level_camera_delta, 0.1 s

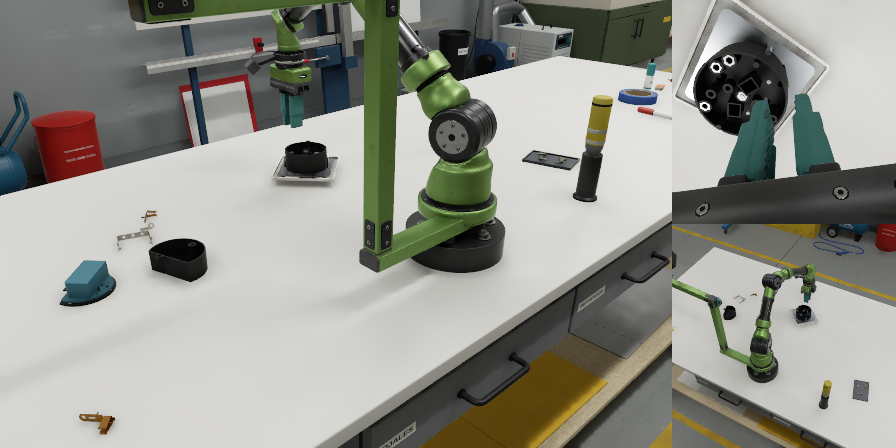R -104 389 1319, 0 100 0, -63 0 78, 19. Camera 1269, -1 44 90, 100 2 0

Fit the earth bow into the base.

R489497494499482500540
